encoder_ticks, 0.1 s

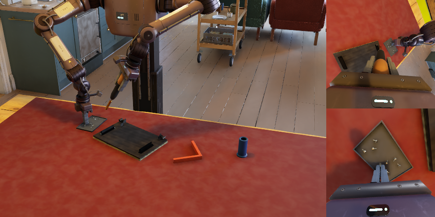R joints 70 33 -127 92 -42 -18 -172, 363 -175 15, 0 0 -100, 65 76 0, 2. L joints 108 45 -125 111 -37 17 -63, 456 72 295, 0 -50 -87, -66 -65 37, 34. Torso joints 860. Base. Camera 1922 746 1007, -85 -27 -46, -30 95 -1
2850,2424,601,3100,1567,1839,87,2,3278,2555,631,3309,1622,2238,1332,34,860,0,0,2048

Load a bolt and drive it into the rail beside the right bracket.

2852,2426,603,3105,1564,1838,90,0,3279,2556,631,3310,1622,2238,1331,0,860,0,0,2048
